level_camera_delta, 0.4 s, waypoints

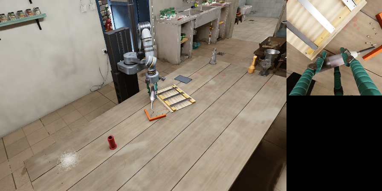R 5 820 1148, 1 100 2, 38 2 -92, 52. Base. Camera 1657, -6 58 81, 99 10 0

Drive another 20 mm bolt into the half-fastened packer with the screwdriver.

R496530498499499501461
